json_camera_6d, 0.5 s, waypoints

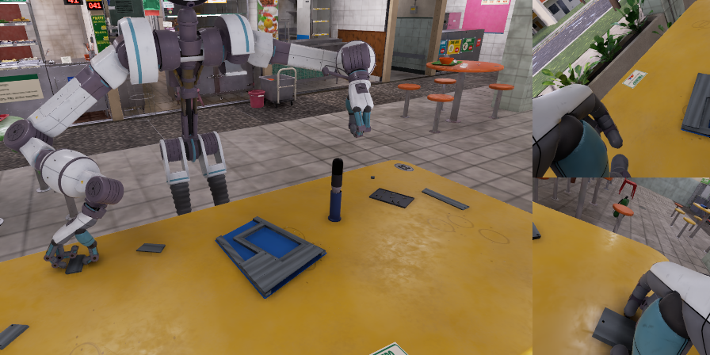R -587 272 1124, 5 96 27, -96 12 -24, 27, tips 24 26 133, 25 91 135, 9 55 93. L 285 -134 1162, 3 91 42, -10 -42 90, 2, tips 24 -42 134, 26 -75 136, 9 -54 92. Base. Camera 1458, -3 -91 -42
{"right": {"position": [-0.587, 0.272, 1.124], "rotation": [0.258, 0.245, -0.935, -0.965, 0.116, -0.235], "gripper": 0.027, "thumb": [0.024, 0.026, 0.133], "index": [0.025, 0.091, 0.135], "middle": [0.009, 0.055, 0.093]}, "left": {"position": [0.285, -0.134, 1.162], "rotation": [-0.995, 0.072, -0.074, -0.097, -0.417, 0.903], "gripper": 0.002, "thumb": [0.024, -0.042, 0.134], "index": [0.026, -0.075, 0.136], "middle": [0.009, -0.054, 0.092]}, "base": [0.000, 0.000, 0.000]}

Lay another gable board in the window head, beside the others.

{"right": {"position": [-0.586, 0.279, 1.128], "rotation": [0.257, 0.242, -0.935, -0.965, 0.116, -0.236], "gripper": 0.027, "thumb": [0.024, 0.025, 0.133], "index": [0.025, 0.091, 0.135], "middle": [0.009, 0.055, 0.093]}, "left": {"position": [0.285, -0.134, 1.162], "rotation": [-0.994, 0.075, -0.079, -0.103, -0.415, 0.904], "gripper": 0.003, "thumb": [0.024, -0.041, 0.134], "index": [0.026, -0.074, 0.135], "middle": [0.009, -0.054, 0.092]}, "base": [0.000, 0.000, 0.000]}
